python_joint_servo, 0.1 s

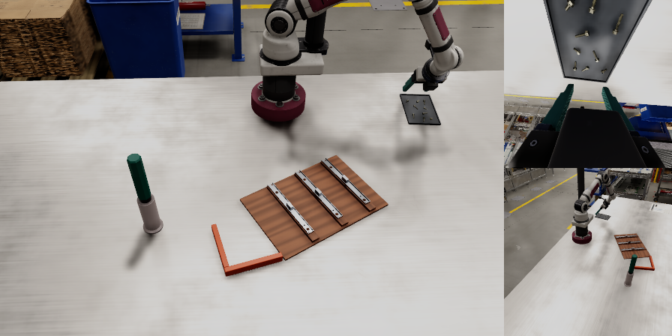R joints -74 53 92 30 63 25, -19 440 800, -59 6 -80, -7 -100 -2, 56. Camera 1082 -115 1591, -70 2 -72, 3 100 0
arm.servo_j([-1.285, 0.925, 1.600, 0.520, 1.095, 0.442])
arm.gripper.move(0.056)

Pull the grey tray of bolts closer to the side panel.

arm.servo_j([-1.318, 0.987, 1.565, 0.581, 1.096, 0.443])
